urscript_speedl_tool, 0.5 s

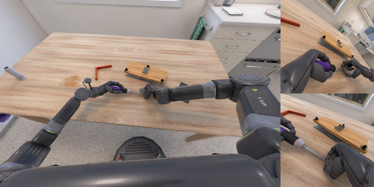R 30 563 347, -38 93 3, 3 -2 100, 0, tips 17 38 106, 19 50 108, 6 44 65, -10 42 59, -21 41 53. L -122 509 352, 94 34 -11, -5 -19 -98, 23, tips 15 -26 124, 24 -63 125, 6 -64 125, -11 -43 56, -22 -42 51. Base. Head -3 53. Camera 560, 0 84 54, 100 -1 0

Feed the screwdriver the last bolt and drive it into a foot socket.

speedl(in_tool([0.000, 0.000, 0.000, 0.00, 0.00, 0.00]), a=5) # right
rq_move(254) # right
set_thumb([0.000, 0.000, 0.000]) # right
set_index([0.000, 0.000, 0.000]) # right
set_middle([0.000, 0.000, 0.000]) # right
set_ring([0.000, 0.000, 0.000]) # right
set_little([0.000, 0.000, 0.000]) # right
speedl(in_tool([0.000, 0.000, -0.001, 0.00, 0.00, -0.06]), a=5) # left
rq_move(233) # left
set_thumb([0.000, 0.000, 0.000]) # left
set_index([0.000, 0.000, 0.000]) # left
set_middle([0.000, 0.000, 0.000]) # left
set_ring([0.000, 0.000, 0.000]) # left
set_little([0.000, 0.000, 0.000]) # left
set_base([0.000, 0.000, 0.000])
set_head([0.00, 0.00])
